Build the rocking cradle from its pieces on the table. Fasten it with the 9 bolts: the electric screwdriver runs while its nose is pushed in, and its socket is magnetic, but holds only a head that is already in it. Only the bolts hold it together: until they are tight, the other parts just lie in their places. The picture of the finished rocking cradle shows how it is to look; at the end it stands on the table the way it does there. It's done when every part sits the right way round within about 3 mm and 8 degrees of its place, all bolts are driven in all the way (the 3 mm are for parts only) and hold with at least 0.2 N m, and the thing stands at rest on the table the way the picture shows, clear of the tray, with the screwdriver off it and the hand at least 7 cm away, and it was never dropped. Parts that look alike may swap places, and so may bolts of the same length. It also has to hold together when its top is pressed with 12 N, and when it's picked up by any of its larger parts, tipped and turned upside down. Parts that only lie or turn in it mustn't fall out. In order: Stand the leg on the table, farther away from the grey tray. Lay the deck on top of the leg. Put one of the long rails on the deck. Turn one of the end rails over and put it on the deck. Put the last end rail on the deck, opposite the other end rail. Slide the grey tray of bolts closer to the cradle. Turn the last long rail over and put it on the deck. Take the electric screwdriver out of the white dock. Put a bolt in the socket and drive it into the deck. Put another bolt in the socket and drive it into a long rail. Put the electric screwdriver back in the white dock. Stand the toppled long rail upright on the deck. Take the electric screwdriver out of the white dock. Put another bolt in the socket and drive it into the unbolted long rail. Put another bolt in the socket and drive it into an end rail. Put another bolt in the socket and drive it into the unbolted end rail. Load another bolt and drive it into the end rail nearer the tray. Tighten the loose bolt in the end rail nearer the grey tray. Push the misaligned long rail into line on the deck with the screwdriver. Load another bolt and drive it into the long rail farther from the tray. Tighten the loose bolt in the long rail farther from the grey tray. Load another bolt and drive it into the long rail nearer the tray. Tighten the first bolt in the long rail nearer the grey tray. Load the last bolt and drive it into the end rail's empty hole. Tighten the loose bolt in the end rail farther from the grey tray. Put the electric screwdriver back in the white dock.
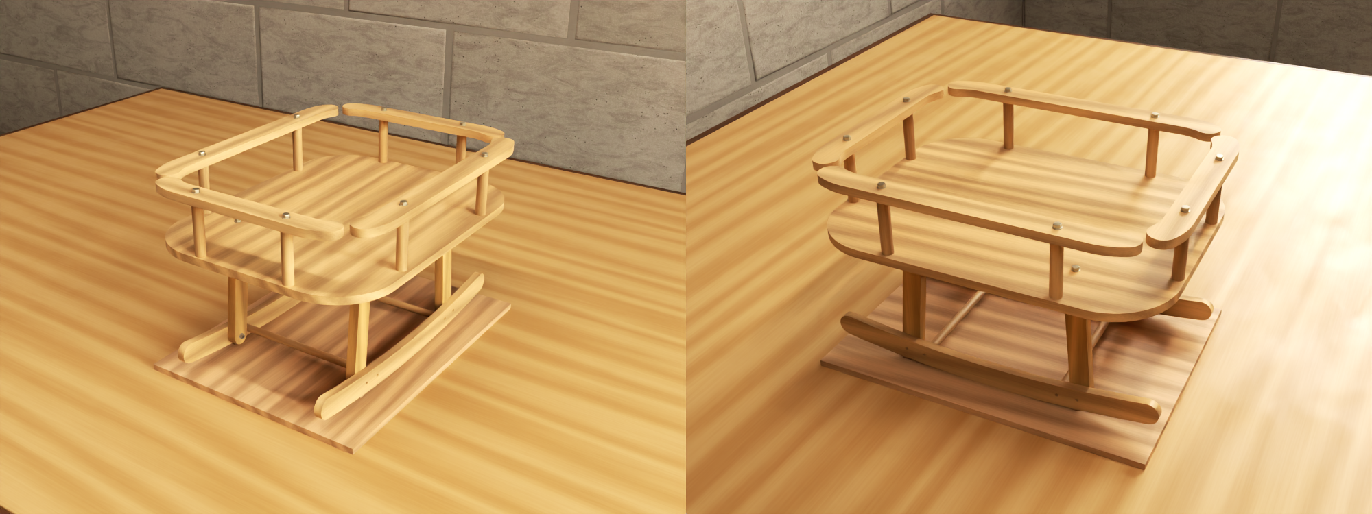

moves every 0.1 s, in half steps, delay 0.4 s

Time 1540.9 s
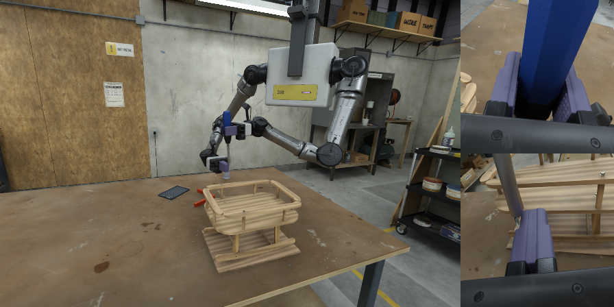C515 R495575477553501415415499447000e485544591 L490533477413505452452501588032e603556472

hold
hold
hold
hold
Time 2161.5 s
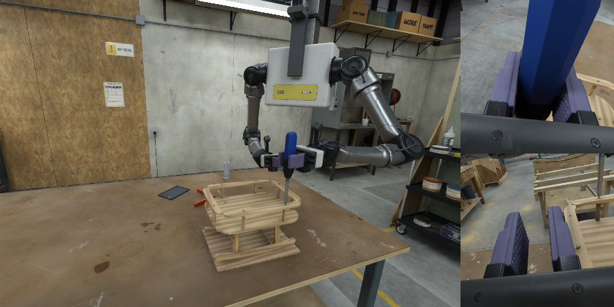C515 R553562460533483407406499466022e533559583 L537543401413502452452501588032e657542443

hold
hold
hold
hold
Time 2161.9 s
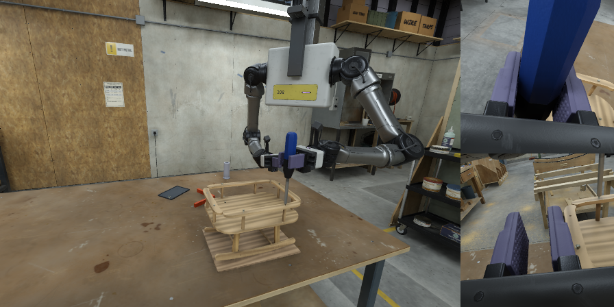C515 R553562460533483407406499466022e533559583 L537543401412502452452501588032e657542443

hold
hold
hold
hold
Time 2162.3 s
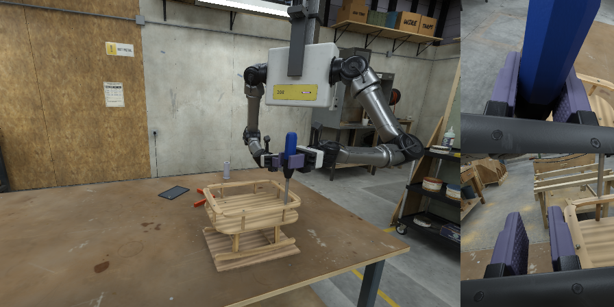C515 R553562460533483407406499466022e533559583 L537543401412502452452501588032e657542443

hold
hold
hold
hold
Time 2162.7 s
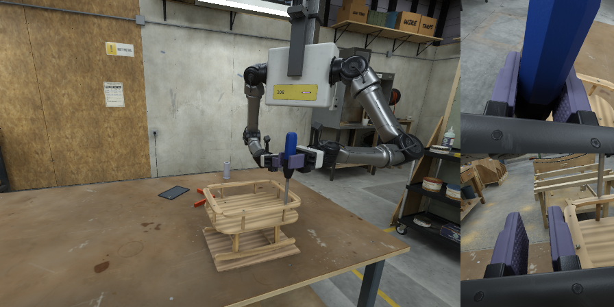C515 R553562460533483407406499466022e533559583 L537543401412502452452501588032e657542443

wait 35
L500504500
L500506500
hold
L499504501
L499504501
hold
hold
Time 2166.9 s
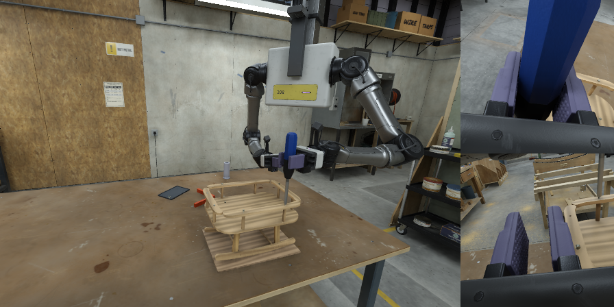C515 R553562460533483407406499466022e533559583 L537543401412502452452500588032e657543443

L500504500
L500506500
hold
L499504501
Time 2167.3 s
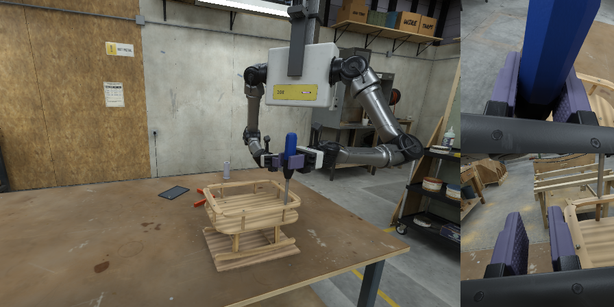C515 R553562459533483407406499466022e533559583 L537543401412502452452501588032e657543443

hold
hold
hold
L500506500
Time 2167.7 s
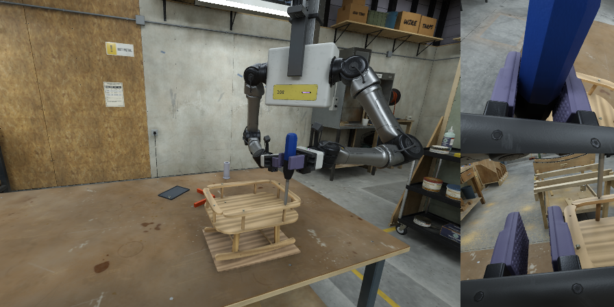C515 R553562460533483407406499466022e533559583 L537543401412502452452500588032e657543443

hold
hold
hold
hold
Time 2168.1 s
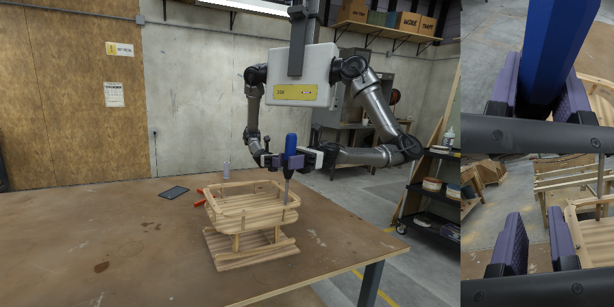C515 R553562460533483407406499466022e533559583 L537543401413502452452501588032e657543443

hold
hold
L499506501
hold
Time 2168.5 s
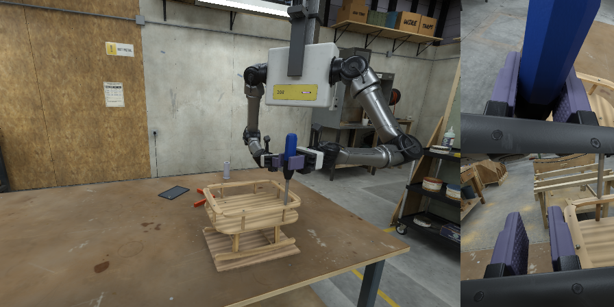C515 R553562459533483407406499466022e533559583 L537544401412502452452500588032e657543444

L499506501
hold
L500506500
hold
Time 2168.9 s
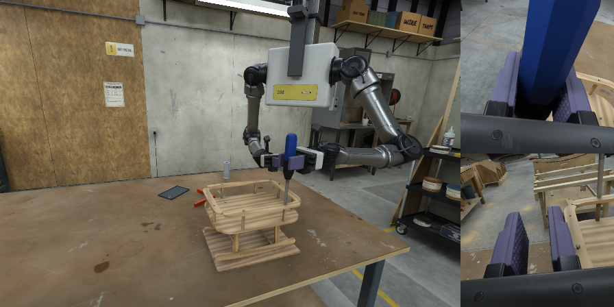C515 R553562459533483407406499466022e533559583 L537544401413502452452500588032e656543444

L500506500
hold
L500508500
hold
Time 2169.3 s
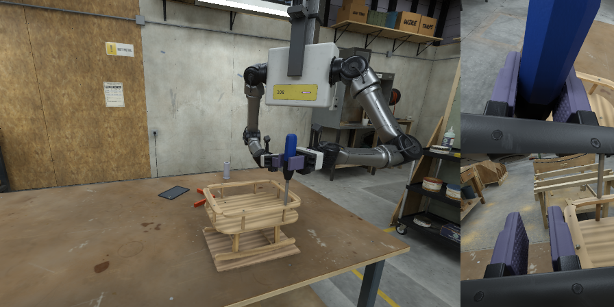C515 R553562459533483407406499466022e533559583 L537544401412502452452500588032e656543444

L499506501
L499504501
hold
hold
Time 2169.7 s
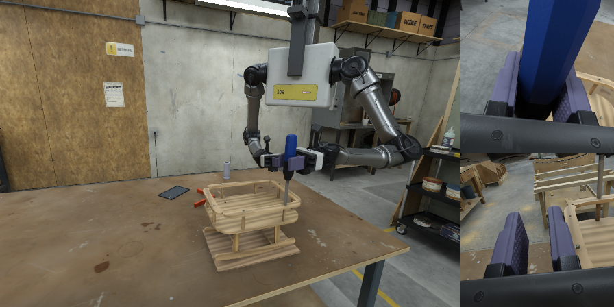C515 R553562459533483407406499466022e533559583 L537544401412502452452500588032e656543444

hold
hold
hold
hold
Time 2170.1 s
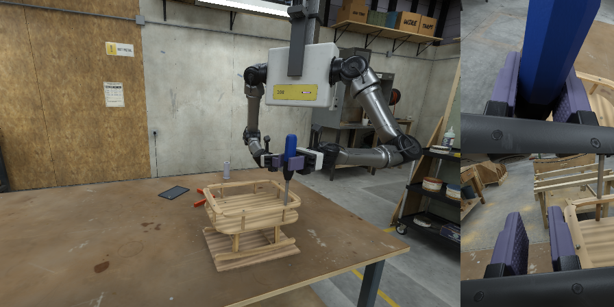C515 R553562459533483407406499466022e533559583 L537544401413502452452500587032e656543444

hold
hold
hold
hold
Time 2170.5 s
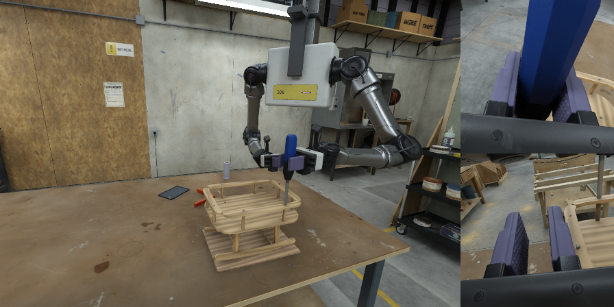C515 R553562459533483407406499466022e533559583 L537544401413502452452500587032e656543444

hold
hold
hold
hold
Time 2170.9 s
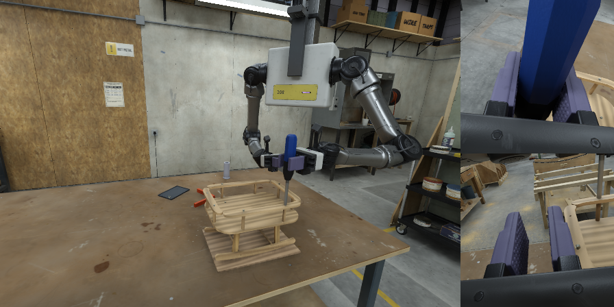C515 R553562459533483407406499466022e533559583 L537544401413502452452500587032e656543444

hold
hold
hold
hold
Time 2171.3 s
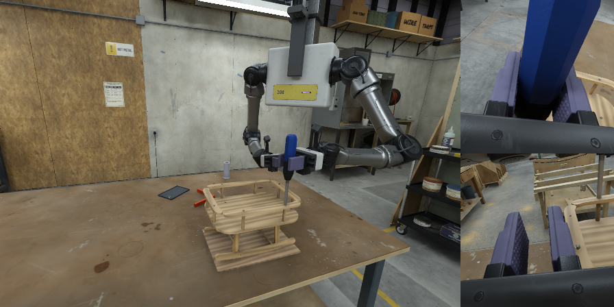C515 R553562459533483407406499466022e533559583 L537544401413502452452500588032e656543444

hold
hold
hold
hold
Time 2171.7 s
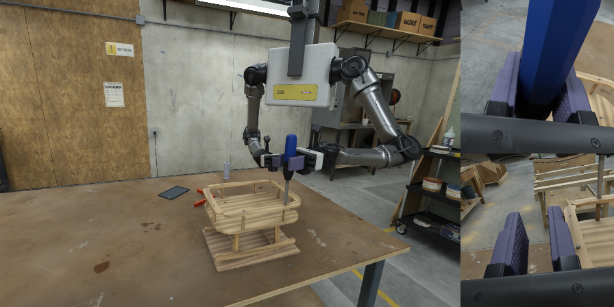C515 R553562459533483407406499466022e533559583 L537544401413502452452500588032e656543444

hold
hold
hold
hold
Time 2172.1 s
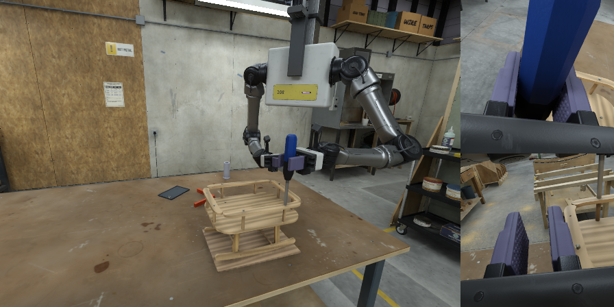C515 R553562459533483407406499466022e533559583 L537544401413502452452500588032e656543444

hold
hold
hold
hold
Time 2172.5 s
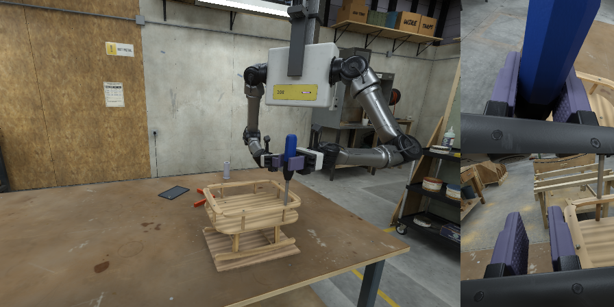C515 R553562459533483407406499466022e533559583 L537544401413502452452500588032e656543444

hold
hold
hold
hold
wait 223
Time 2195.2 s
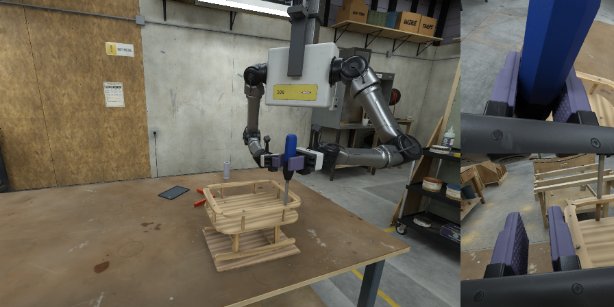C515 R553562459533483407406499466022e533559583 L537544401412501452452500588032e656543444

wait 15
R497496500 L500496500
R488484492 L500460500500494500500
R471474483 L497430497500490500500
R446474468 L486430494
R425478457e421504461 L471456492e473488473
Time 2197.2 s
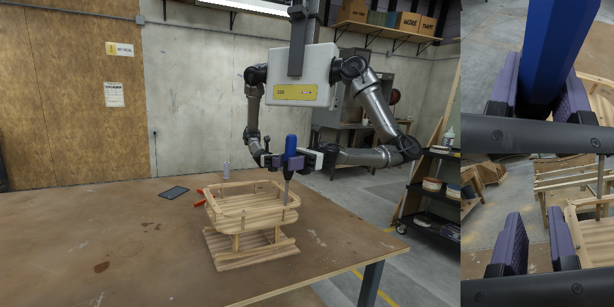C515 R553562459533483407406499466022e533559583 L537544401412501452452500588032e656543444

R416490455 L448474488
R414500460 L429480481501502501500
R414506465 L420486475500504500500
R419510474 L419496471500504500500
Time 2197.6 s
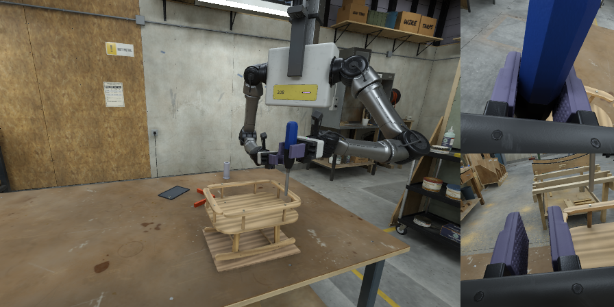C515 R547558456533483407406500467022e524560580 L536534401415502448448501585032e656538437

R435516492 L418510470500504500500
R457516507 L422522471
R480510508 L436534478500502500500
L452542487500504500500
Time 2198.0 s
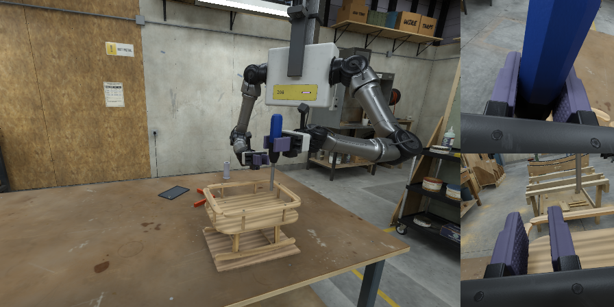C515 R528557447533483407406499466022e511560572 L522530397414502449449500586032e642538431

L476540495
L493532498
hold
L501504499
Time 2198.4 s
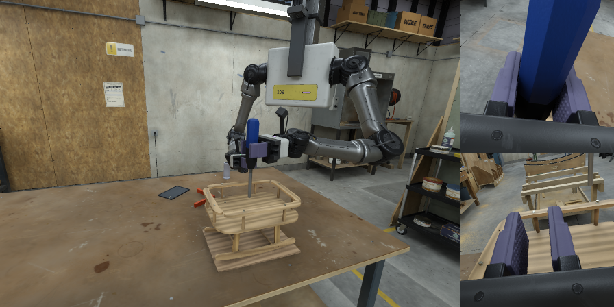C515 R518560447533483407406499466022e508559571 L506534391413501451451500587032e626538431

hold
hold
hold
R500500500
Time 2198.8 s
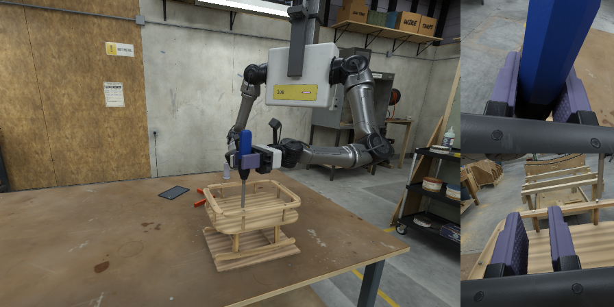C515 R518560447533483407406499467022e508559571 L503540390412501452452500588032e622541434

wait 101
L499500499
L500502497
L504504496
L504504496
L503502497
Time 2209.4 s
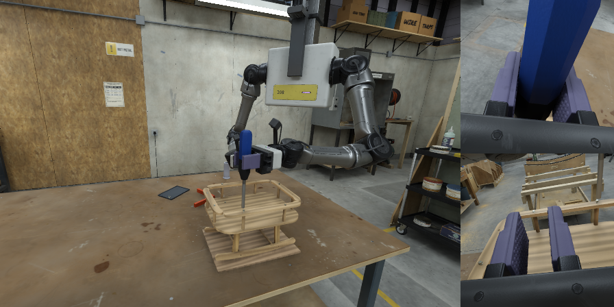C515 R518560447533483407406499467022e508559571 L503540390412501452452500588032e622541434

L500500500
hold
hold
hold
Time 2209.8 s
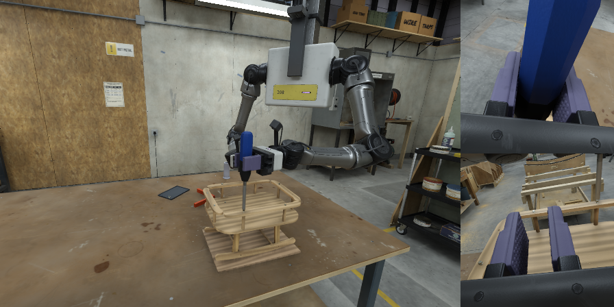C515 R518560447533483407406499467022e508559571 L503541389412501452452500588032e622542435

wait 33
L500500500
L500504500
L500506500
L500506500
L500504500
hold
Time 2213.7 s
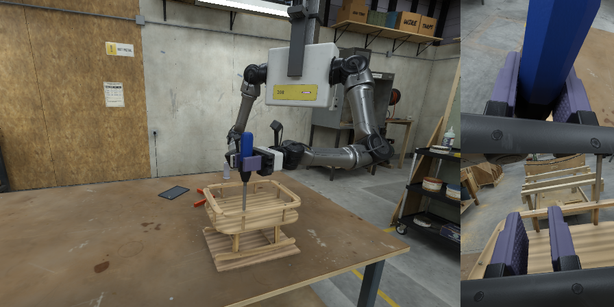C515 R518560447533483407406499467022e508559571 L503542389412501452452500588032e622542435

L500504500
L501504499
hold
L500504500
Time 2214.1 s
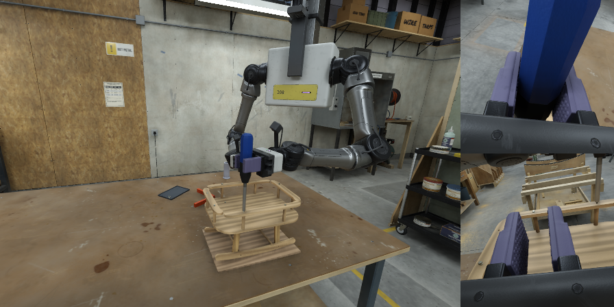C515 R518560447533483407406499467022e508559571 L503543390412501452452500588032e622542436

L500506500
hold
hold
L501504499
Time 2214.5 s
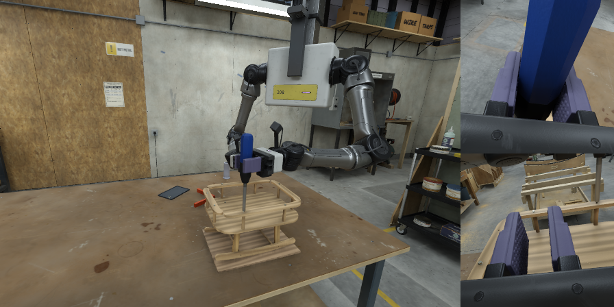C515 R518560447533483407406499467022e508559571 L503543389412501452452500588032e622543436

hold
hold
hold
hold
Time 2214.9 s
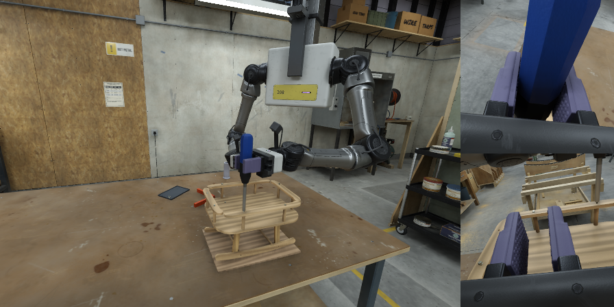C515 R518560447533483407406499467022e508559571 L503543389412502452452500588032e622543436

hold
hold
hold
hold
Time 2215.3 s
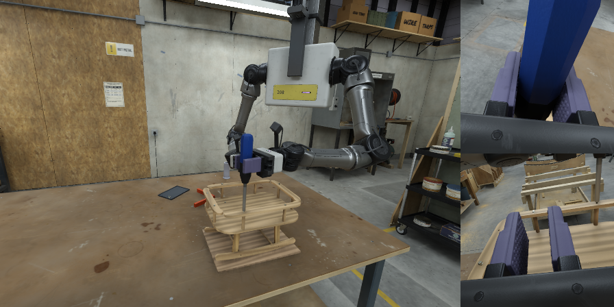C515 R518560447533483407406499467022e508559571 L503543389412502452452500588032e622543436

hold
hold
hold
hold
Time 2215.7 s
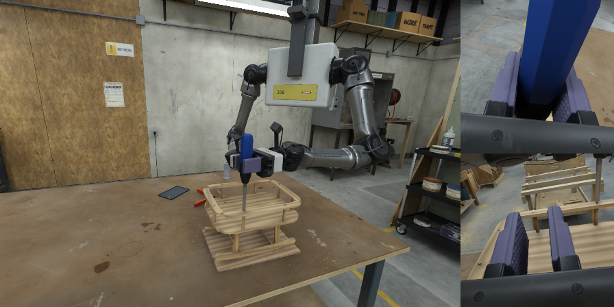C515 R518560447533483407406499467022e508559571 L503543389412501452452500588032e622543436

hold
hold
hold
hold
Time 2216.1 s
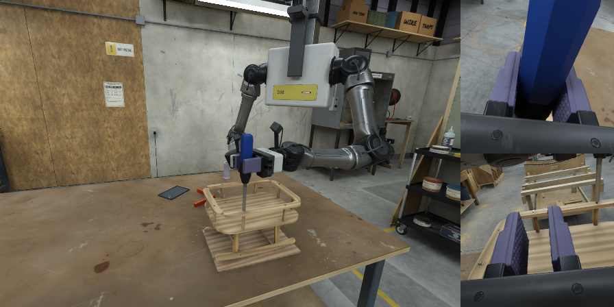C515 R518560447533483407406499467022e508559571 L503543389412501452452500588032e622543436

hold
hold
hold
hold
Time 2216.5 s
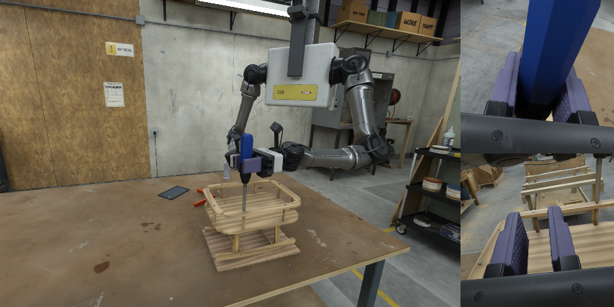C515 R518560447533483407406499467022e508559571 L503543389412502452452500588032e622543436

hold
hold
hold
hold
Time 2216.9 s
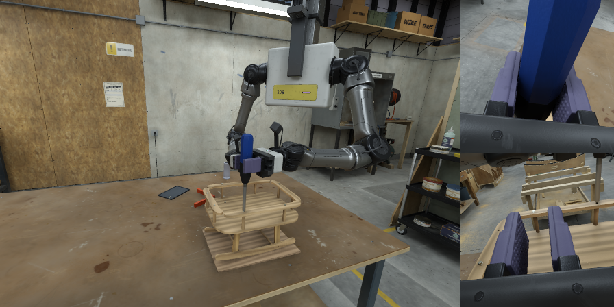C515 R518560447533483407406499467022e508559571 L503543389412502452452500588032e622543436

hold
hold
hold
hold
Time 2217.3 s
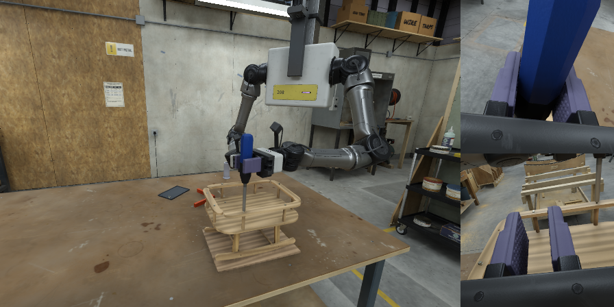C515 R518560447533483407406499467022e508559571 L503543389412502452452500588032e622543436

hold
hold
hold
hold
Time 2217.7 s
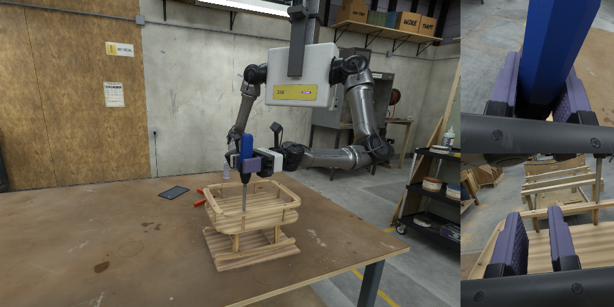C515 R518560447533483407406499467022e508559571 L503543389412502452452500588032e622543436

hold
hold
hold
hold
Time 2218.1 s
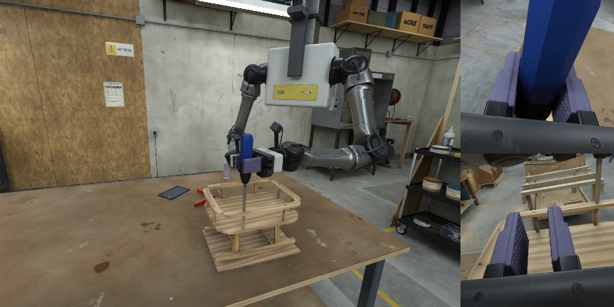C515 R518560447533483407406499467022e508559571 L503543389412502452452500588032e622543436

hold
hold
L499504499
L500504497
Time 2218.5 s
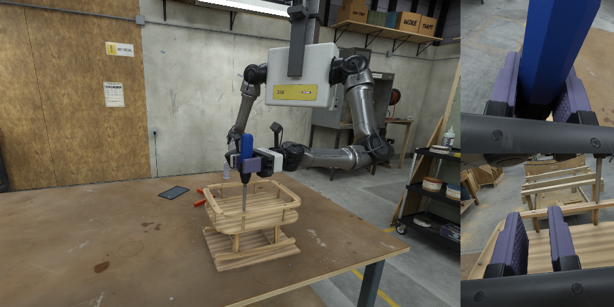C515 R518560447533483407406499467022e508559571 L503543389412502452452500588032e622543436

L503504497
hold
L503504500
L501504501
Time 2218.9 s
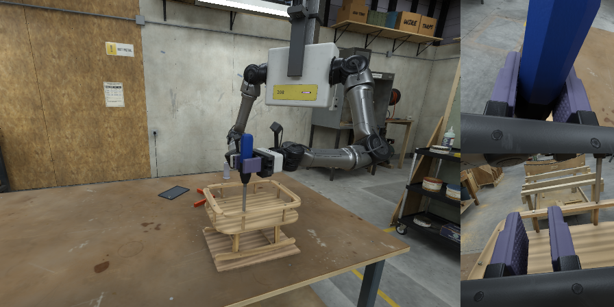C515 R518560447533483407406499467022e508559571 L503543389412502452452500588032e622542436

L500504500
hold
L499504499
hold
